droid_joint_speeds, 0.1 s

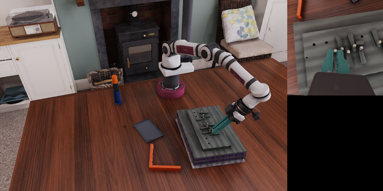R joints -16 68 41 -66 115 94, 494 26 879, -20 -54 -82, -93 38 -2, 6. Camera 1127 -416 1604, -79 17 -59, 25 97 -5

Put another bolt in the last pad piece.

[0.01, 0.01, 0.06, 0.05, -0.09, 0.07, 1.00]
